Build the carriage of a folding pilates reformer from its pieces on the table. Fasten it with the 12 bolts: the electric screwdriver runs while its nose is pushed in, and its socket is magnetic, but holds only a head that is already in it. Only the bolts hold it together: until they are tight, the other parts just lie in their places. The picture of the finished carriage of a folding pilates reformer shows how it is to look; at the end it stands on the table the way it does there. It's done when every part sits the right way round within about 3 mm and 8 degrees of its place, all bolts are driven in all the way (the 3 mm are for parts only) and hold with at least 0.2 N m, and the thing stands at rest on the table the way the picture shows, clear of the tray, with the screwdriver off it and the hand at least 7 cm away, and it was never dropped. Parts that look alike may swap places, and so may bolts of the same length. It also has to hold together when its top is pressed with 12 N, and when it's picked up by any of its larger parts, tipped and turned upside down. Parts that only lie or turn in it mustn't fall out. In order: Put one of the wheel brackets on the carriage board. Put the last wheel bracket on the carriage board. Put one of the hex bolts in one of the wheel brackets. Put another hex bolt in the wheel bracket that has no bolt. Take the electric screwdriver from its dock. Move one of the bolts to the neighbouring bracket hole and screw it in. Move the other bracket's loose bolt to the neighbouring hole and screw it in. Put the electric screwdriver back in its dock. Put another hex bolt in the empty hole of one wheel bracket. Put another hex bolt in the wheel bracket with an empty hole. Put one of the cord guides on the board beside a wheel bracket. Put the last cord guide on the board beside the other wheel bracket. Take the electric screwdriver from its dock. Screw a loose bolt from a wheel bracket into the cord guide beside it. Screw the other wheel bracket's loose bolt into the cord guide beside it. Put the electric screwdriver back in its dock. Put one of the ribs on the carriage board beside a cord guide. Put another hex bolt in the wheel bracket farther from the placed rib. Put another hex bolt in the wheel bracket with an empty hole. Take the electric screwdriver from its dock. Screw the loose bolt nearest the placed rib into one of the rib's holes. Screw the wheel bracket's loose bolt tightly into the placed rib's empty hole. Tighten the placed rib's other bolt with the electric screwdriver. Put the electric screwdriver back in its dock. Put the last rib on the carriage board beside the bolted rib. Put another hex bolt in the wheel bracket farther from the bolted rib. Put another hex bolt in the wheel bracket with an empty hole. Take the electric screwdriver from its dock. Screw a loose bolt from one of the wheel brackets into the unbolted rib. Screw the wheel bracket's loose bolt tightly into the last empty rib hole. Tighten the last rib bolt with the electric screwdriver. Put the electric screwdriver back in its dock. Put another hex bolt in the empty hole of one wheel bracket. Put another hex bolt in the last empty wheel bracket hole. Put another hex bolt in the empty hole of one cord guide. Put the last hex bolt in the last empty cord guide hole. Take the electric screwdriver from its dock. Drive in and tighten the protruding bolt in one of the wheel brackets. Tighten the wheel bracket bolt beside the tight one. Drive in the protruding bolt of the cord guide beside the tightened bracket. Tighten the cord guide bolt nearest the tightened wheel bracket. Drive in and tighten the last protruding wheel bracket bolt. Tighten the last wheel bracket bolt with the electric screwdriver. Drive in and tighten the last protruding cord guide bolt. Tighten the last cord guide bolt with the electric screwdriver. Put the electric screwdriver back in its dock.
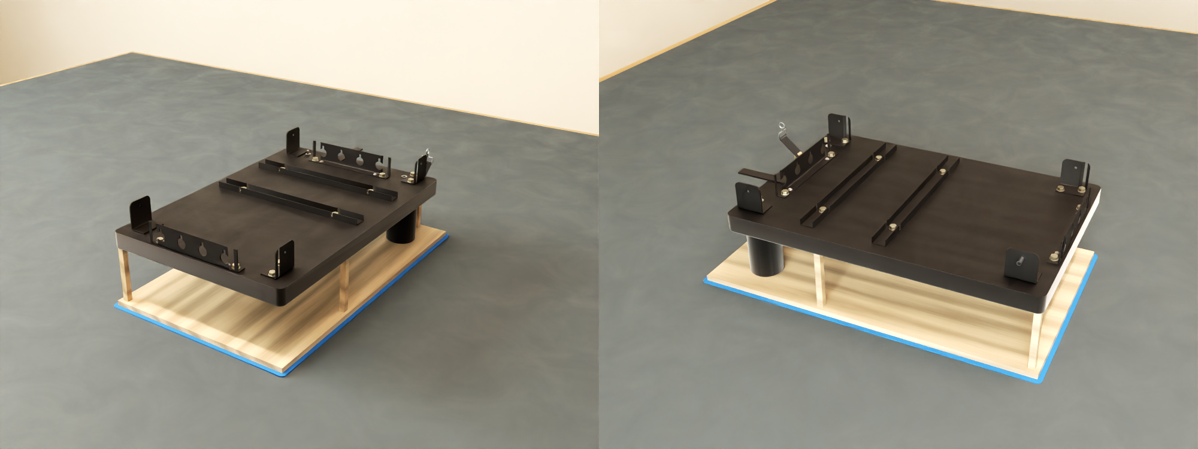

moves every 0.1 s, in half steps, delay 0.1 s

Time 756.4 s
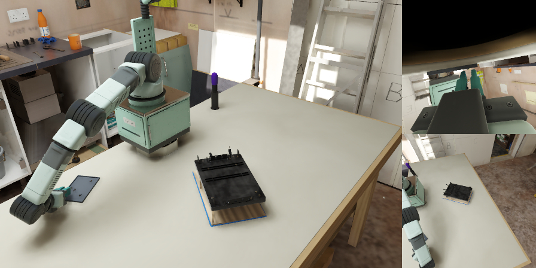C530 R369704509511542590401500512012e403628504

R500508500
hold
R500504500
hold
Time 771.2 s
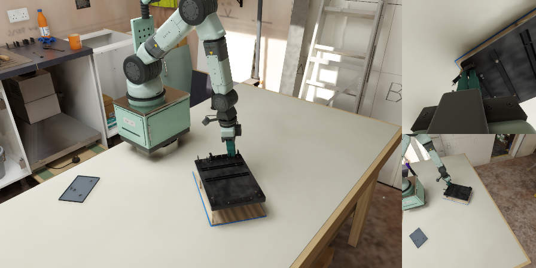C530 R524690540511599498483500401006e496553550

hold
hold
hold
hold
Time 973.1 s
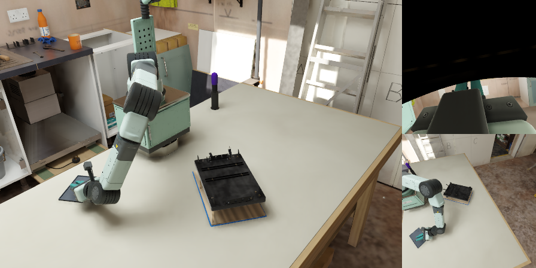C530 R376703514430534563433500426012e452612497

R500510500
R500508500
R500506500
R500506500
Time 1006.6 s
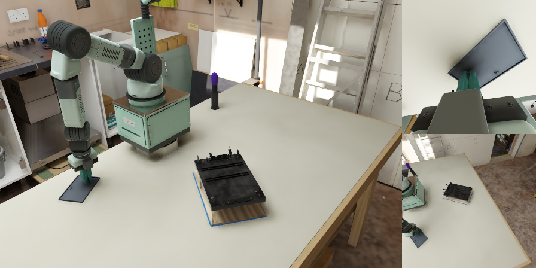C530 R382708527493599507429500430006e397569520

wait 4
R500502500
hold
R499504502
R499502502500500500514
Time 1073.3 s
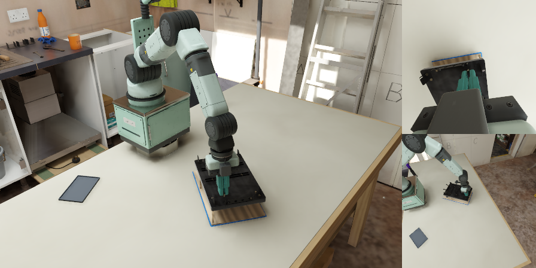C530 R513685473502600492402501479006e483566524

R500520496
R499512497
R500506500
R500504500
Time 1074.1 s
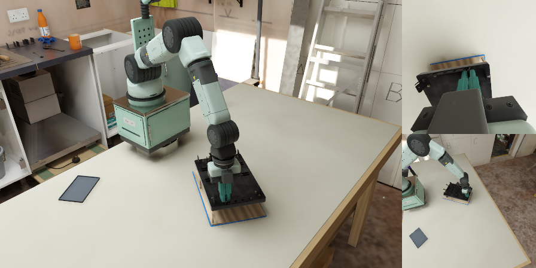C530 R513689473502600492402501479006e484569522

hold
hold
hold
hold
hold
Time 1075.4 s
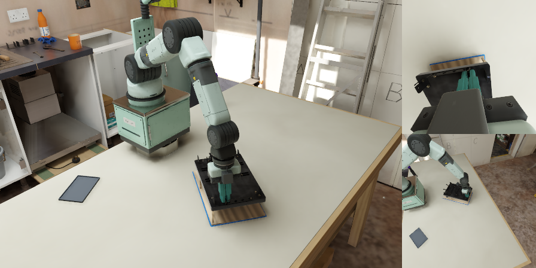C530 R513689473502600492402501479006e484569522

hold
hold
hold
hold
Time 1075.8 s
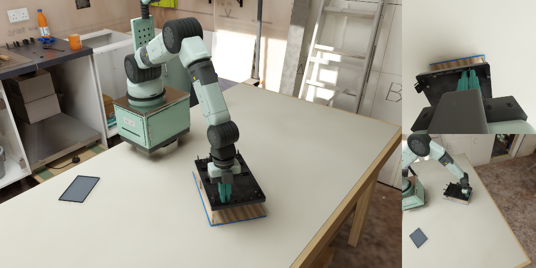C530 R513689473502600492402501479006e484569522

hold
hold
hold
hold
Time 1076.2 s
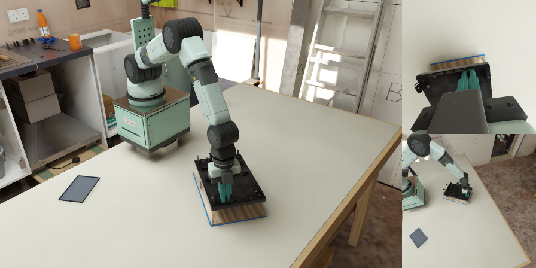C530 R513689473502600492402501479006e484569522

hold
hold
hold
hold
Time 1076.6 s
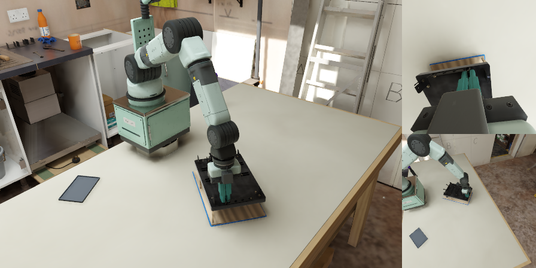C530 R513689473502600492402501479006e484569522

R500502500
R500504500
R500506500
hold
R500502500
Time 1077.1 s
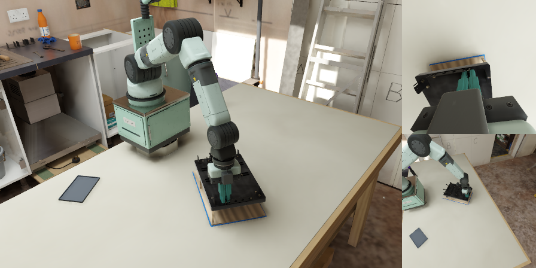C530 R513690473502600492402501479006e484569522

hold
hold
hold
hold
hold
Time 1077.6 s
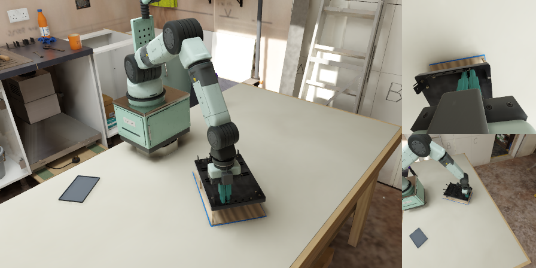C530 R513690473502600492402501479006e484569522

hold
hold
hold
hold
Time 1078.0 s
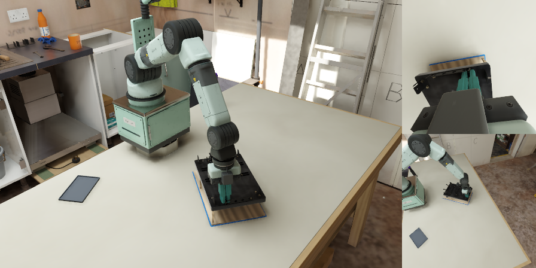C530 R513690473502600492402501479006e484569522

hold
R500500500499500502514
R500500500499500502506
hold
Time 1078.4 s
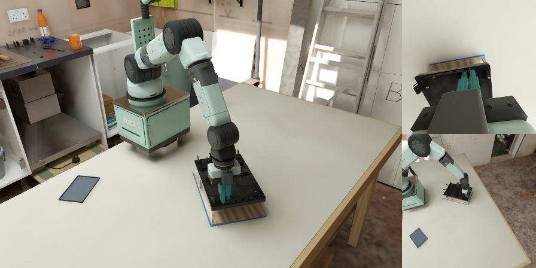C530 R513690473502600492402500479010e484569522

hold
hold
R500498500
R500494500
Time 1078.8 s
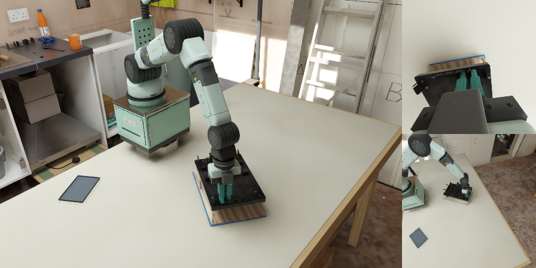C530 R513690473502600492402500479012e484569522

R500488500
R499484502
R500478504
R500476504500500500518
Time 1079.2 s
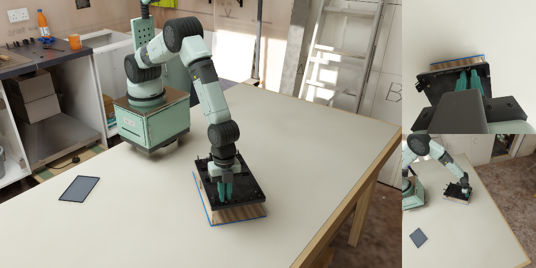C530 R513687473502600492402500479012e484567524

R501480503
R500484500
hold
hold
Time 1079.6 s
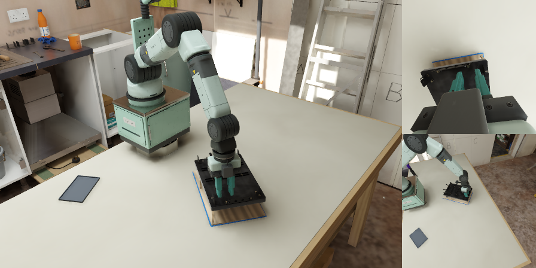C530 R513683473502600492402500479030e483565525

R500500500
hold
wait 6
Re509500505
hold
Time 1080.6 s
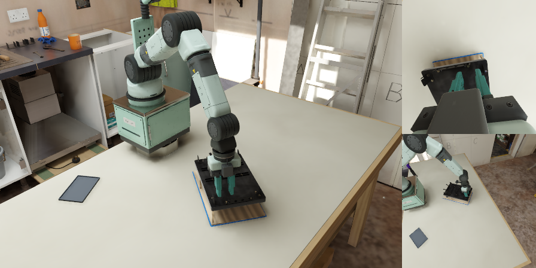C530 R513683473502600492402500479030e484565525

hold
hold
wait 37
R499498502
R502484508501498498500
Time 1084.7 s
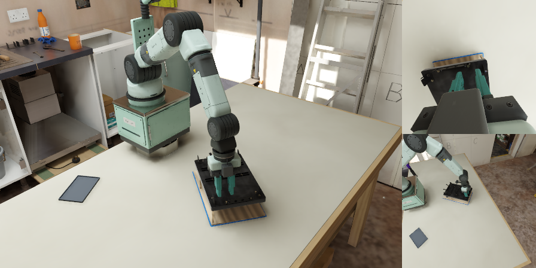C530 R513683474502600492402500479030e484564526

R508470518501494498500
R518462545502490501500
R528464571501484503500
R535466589501480503500
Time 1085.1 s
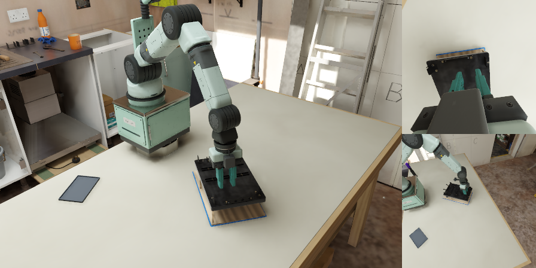C530 R517675485502600492405500470030e484558532

R535472596502478501500
R538476600502476501500
R537478601501472503500
R534480602501472503500
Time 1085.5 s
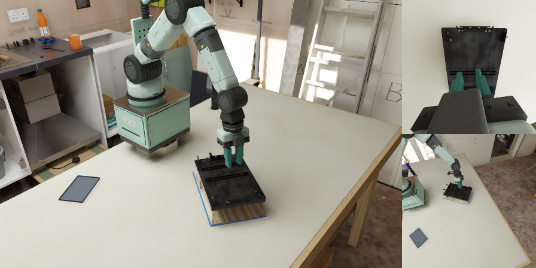C530 R524671503502600493410499455030e486550544

R532482606502470504532
R527484605502468504500
R527484605502466504500
R525484606502466501500
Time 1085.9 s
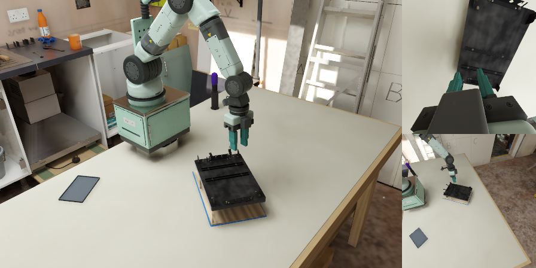C530 R530667525501600495423498436053e488544555

R521484604502466501500
R518486609503464502500
R518486607502464504500
R513484606502462504500
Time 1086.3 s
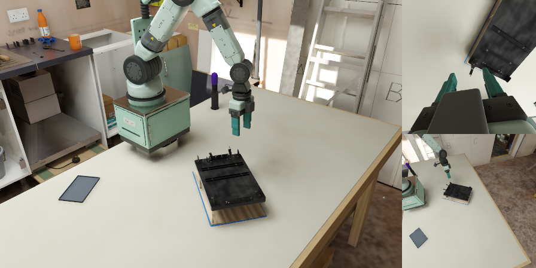C530 R534664550501600496445497417062e487540566

R510484604502462501500
R510486604502462501500
R507486601502464501500
R504484601502464501500
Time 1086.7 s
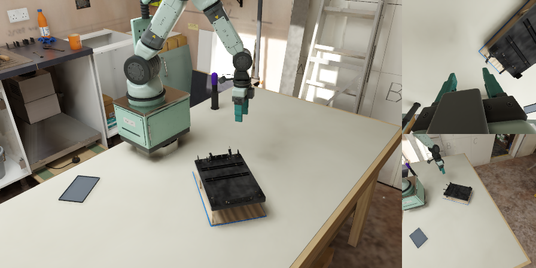C530 R535661569501600497466498406062e486537575

R502484602502462501500
R499486603503462502500
R498486600503464502500
R496486604502464501500
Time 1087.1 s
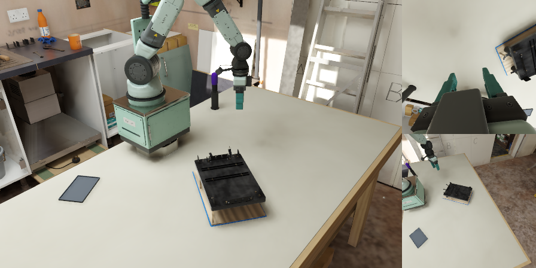C530 R535658590501600499493499400062e485535582

R493486602502464501500
R491484605502462501500
R489484604502462501500
R487486603502464501500
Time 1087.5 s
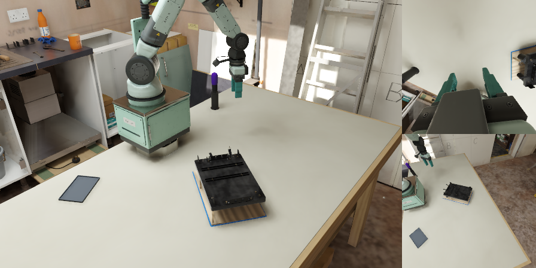C530 R533654615500600499523499403062e484535589

R486486605502464501500
R482486609502464501500
R479486605500466500500
R476488606500466500500
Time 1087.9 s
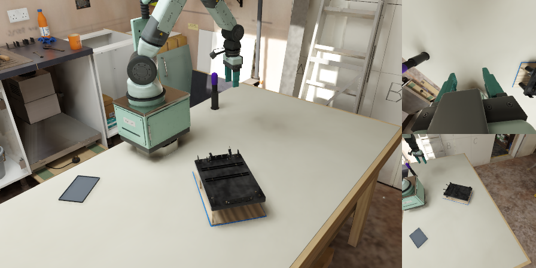C530 R528651637500600499547499412062e485536597

R476488603500468500500
R473490604502470501500
R470492605502470501500
R468494604500472500500
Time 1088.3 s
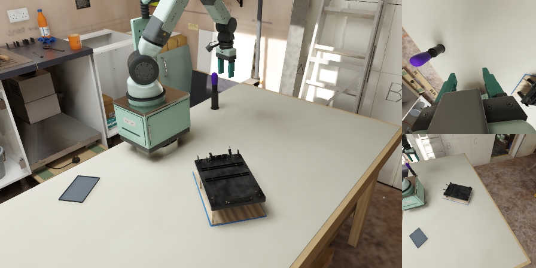C530 R523650656500600500563500423062e486538606

R466496605500474500500
R465500602501476498500
R467506594501480498500
R471516580500484500500
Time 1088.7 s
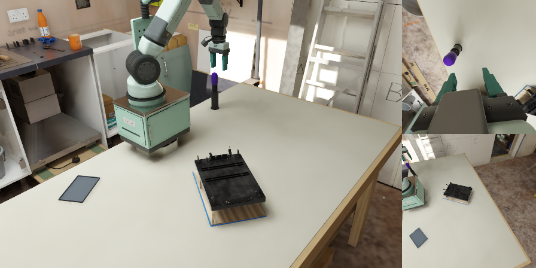C530 R516650677500600500576499435062e488543618

R477524561502488501500
R487530539502492501500
R495530518500494500500
R497520505
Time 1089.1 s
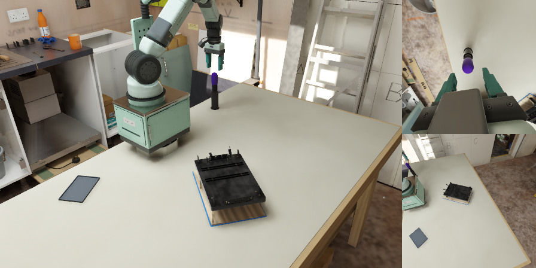C530 R512655686500600500580500440062e490548625

R499508502
hold
hold
Re491496504
hold
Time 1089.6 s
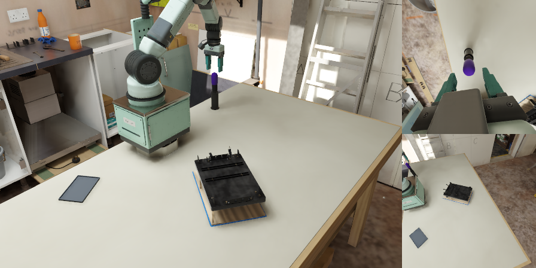C530 R512656687500600500580500440062e490548626

R500500500
hold
hold
hold
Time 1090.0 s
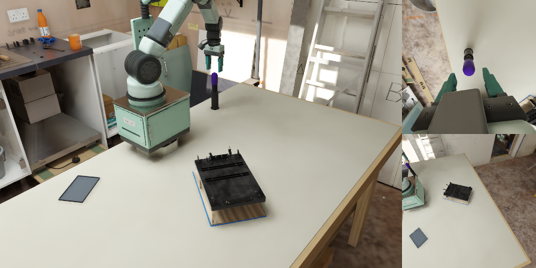C530 R512656686500600500580500440062e489548626

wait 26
R500504500
R500514500
R500526500
R498534499
R500540500
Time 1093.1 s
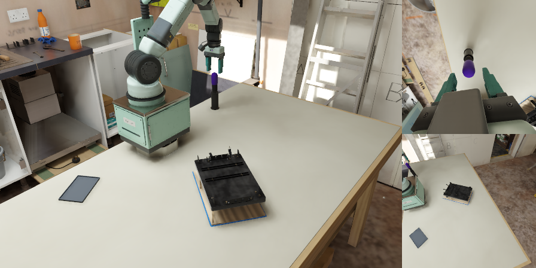C530 R512660686500600499580500440062e491550627

R500546500
R500548500
R500546500
R500542500
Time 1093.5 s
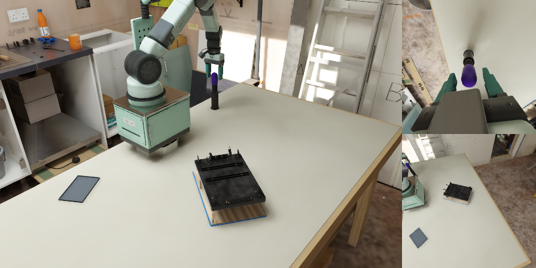C530 R512669686500600499580500440062e493555631

R500534500
R500524500500500500460
R500510500501500498460
R500502500501500498460
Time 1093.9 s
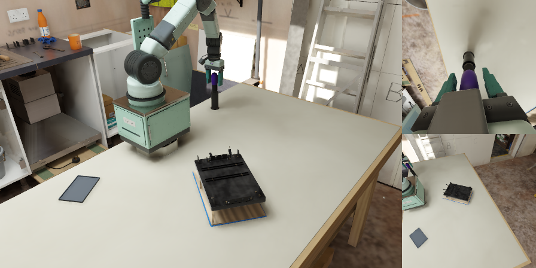C530 R512676686500600500580500440058e494558633

R500498500500500500460
R501500498500500500463
hold
hold
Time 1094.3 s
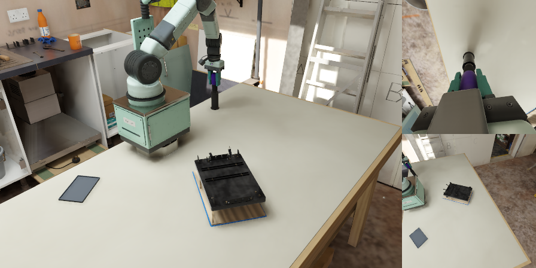C530 R512676687500600500580500441034e494557633

hold
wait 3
Re494498506
hold
R500500500
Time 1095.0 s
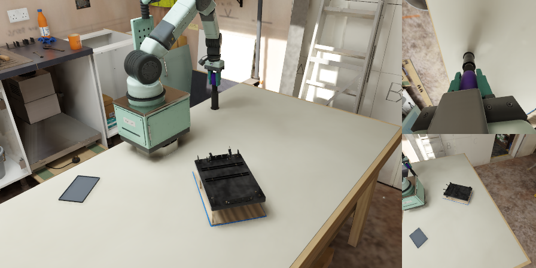C530 R512676686500600500580500440034e494557634

hold
hold
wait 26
R500490500
R500466500
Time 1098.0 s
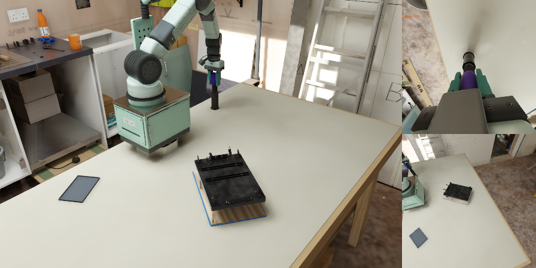C530 R512675686500600500580500440034e493557634

R500436500
R500410500
R504402498499502502500
R507408492
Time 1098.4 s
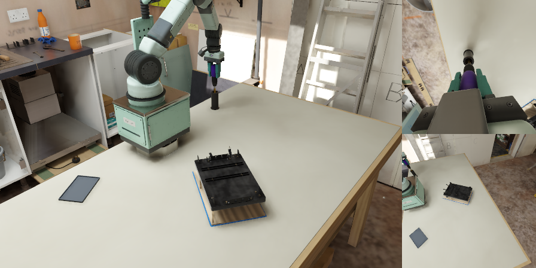C530 R513657686500600499580500440034e489549627

R517434475502506501500
R527466449503516502500
R533486422505526503500
R524492405507532504500
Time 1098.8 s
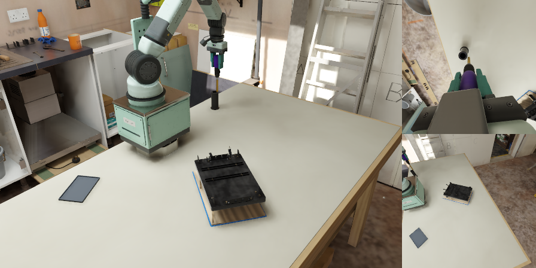C530 R518650674499600503571503430034e487542617

R515490398509538508500
R511492396512542511500
R510492393515546513500
R510492393514550515500
